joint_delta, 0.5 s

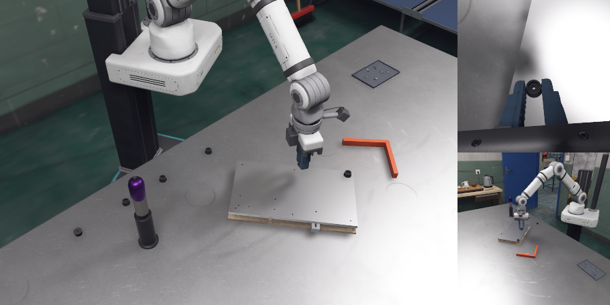R joints 36 45 87 4 47 -69, 566 -349 841, 5 3 -100, 52 -86 0, 17. Torso joints 455. Base. Camera 628 -1152 1651, -22 67 -71, 95 31 0

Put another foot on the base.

R580476597844433156495 B500500500
